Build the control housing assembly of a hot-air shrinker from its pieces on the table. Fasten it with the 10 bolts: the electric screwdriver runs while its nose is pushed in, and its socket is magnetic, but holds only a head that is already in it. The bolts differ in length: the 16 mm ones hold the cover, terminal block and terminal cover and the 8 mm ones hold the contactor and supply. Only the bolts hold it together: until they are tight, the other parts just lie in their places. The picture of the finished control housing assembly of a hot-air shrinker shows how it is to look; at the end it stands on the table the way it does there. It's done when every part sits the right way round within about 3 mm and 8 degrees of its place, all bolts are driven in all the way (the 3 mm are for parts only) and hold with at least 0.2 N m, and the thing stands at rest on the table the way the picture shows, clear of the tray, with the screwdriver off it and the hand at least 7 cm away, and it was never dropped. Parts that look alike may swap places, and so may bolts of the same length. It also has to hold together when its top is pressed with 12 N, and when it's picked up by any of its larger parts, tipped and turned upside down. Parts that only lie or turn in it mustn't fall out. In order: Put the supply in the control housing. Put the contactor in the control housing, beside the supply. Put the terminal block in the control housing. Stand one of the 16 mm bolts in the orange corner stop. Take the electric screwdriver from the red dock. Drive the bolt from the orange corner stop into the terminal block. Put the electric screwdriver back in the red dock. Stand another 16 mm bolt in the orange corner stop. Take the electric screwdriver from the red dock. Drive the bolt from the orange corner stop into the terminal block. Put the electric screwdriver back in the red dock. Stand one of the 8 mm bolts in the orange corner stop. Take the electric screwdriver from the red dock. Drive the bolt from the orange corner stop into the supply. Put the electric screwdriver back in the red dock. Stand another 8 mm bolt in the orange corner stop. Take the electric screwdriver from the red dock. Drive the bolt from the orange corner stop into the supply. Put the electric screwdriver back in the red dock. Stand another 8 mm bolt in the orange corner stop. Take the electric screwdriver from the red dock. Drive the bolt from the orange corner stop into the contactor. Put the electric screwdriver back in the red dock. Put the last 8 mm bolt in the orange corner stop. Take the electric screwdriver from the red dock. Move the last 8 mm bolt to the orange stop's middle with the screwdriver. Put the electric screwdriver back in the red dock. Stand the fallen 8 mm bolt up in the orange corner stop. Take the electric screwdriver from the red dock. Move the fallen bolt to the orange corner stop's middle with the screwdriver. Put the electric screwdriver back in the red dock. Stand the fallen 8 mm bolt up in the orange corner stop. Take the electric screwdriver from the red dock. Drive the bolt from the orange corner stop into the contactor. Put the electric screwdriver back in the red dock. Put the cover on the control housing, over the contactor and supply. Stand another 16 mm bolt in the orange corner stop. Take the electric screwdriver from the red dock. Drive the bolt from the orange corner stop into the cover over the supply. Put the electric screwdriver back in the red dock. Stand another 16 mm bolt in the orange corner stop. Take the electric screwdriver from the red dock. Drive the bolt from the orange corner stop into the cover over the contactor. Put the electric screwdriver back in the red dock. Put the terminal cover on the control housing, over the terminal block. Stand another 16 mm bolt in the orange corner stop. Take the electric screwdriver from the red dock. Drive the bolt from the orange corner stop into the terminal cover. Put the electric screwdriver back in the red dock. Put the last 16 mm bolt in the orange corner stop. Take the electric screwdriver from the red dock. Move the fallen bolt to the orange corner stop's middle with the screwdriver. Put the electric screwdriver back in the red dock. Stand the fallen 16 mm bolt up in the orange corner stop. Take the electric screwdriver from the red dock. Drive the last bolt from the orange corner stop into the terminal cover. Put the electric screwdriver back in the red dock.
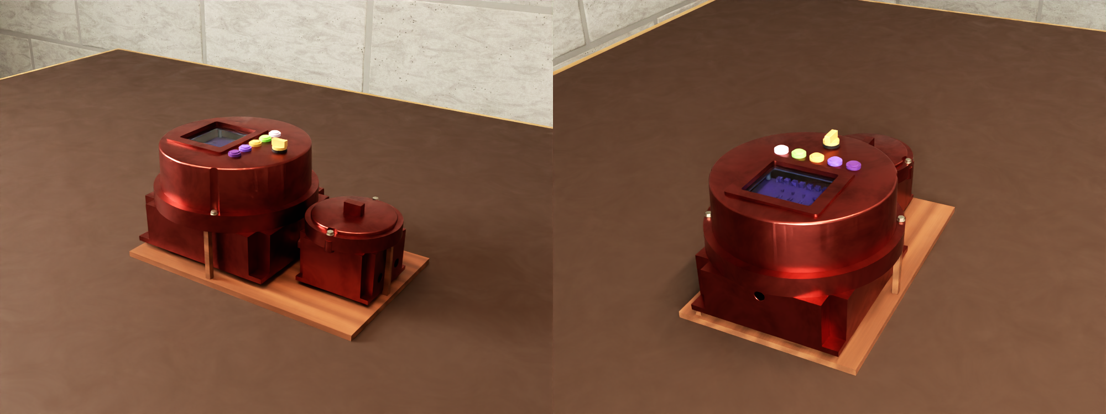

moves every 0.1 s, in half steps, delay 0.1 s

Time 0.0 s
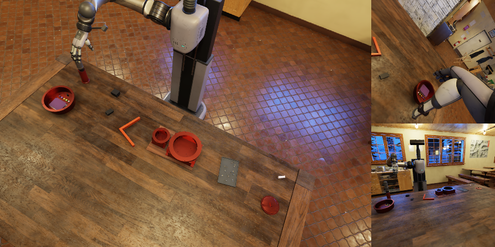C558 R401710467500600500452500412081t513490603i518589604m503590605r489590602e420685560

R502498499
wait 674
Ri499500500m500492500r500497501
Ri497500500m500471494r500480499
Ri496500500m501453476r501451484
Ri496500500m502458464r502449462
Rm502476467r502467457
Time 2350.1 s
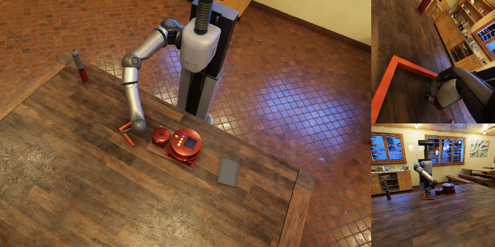C558 R463785415500600504487496599000t515534590i516545591m506537557r491535550e458701450

hold
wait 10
R500496500500498500500
R500494500500492500500
R497492499500486500500
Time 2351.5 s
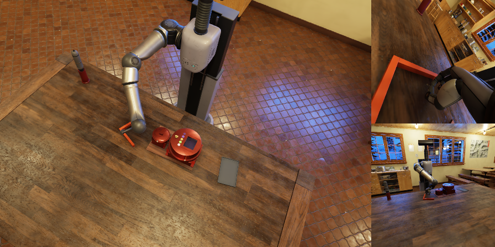C558 R463785415500600504486496599000t515534590i516545591m506537557r491535550e458701450

R496490500498478501500
R494486499498470501500
R493482500500462500500
R493482500500458500500
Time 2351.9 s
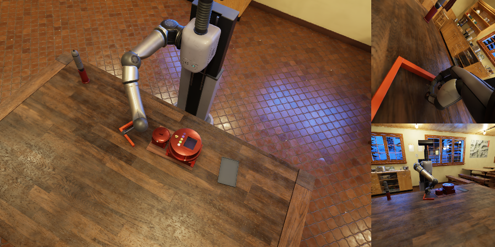C558 R462783415499600503472497596000t515534590i516545591m506537557r491535550e458699451

R493484500500456500500
R492484498500456500500
R492486498501456502500
R492486498501456502500
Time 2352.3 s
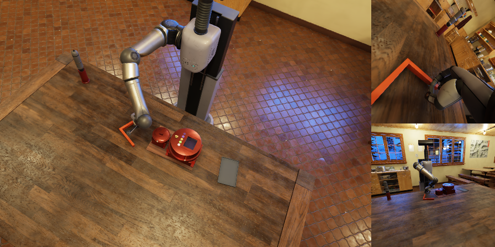C558 R460780414499600503447497585000t515534590i516545591m506537557r491535550e457695451

R492488498500456500500
R492490498500458500500
R492492498500458500500
R491492496500456500500t499501499
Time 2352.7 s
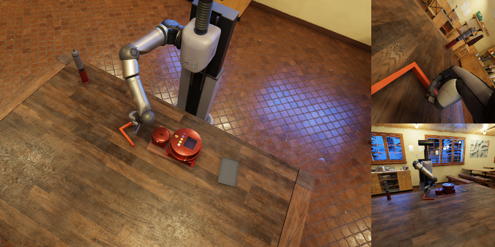C558 R458778414498600503426497568000t515534590i516545591m506537557r491535550e457690452

R491492496500456500500
R491492496500456500500t499501500
R490494499500456500500
R490494499498456501500
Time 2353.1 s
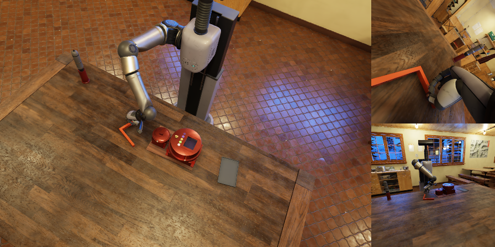C558 R456777413497600502411497545000t515534590i516545591m506537557r491535550e455687454

R493494500498456501500
R494494499500458500500
R492496498500458500500
R491496496500456500500
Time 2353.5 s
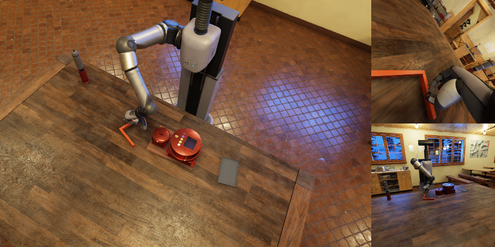C558 R455776413497600501402497519000t514534590i516545591m506537557r491535550e454683457

R492496498500456500500
R492494498500456500500
R492494498500456500500
R493494497500456500500
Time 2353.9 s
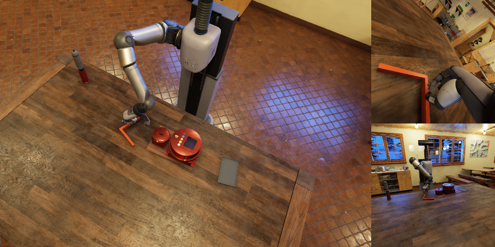C558 R453776413497600500400497492000t514534590i516545591m506537557r491535550e451680460

R492496498500458500500t501502499
R492494498500458500500
R492496498500456500500
R492496498500456500500
